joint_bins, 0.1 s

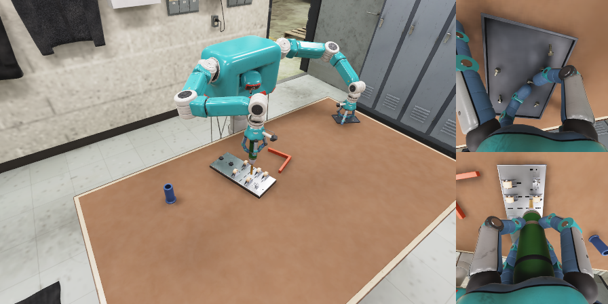R joints 68 66 -52 93 -92 100 -15, 494 -355 207, -1 -3 -100, -58 -82 3, 28, tips 0 -21 122, 22 0 122, 0 20 123, -19 0 122. L joints 55 74 -76 78 -86 67 -142, 450 500 2, -7 -3 -100, -91 -40 7, 8, tips 0 11 111, 96 0 108, 0 -11 110, -97 0 108. Torso joints 412. Base. Camera 1071 -954 895, -60 48 -65, 63 78 0

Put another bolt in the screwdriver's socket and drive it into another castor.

128 128 128 128 128 128 128 26 128 128 128 128 128 128 128 128 128 128 128 128 128 128 128 128 128 128 128 0 128 128 128 128 128 128 128 128 128 128 128 128 128 128 128 128
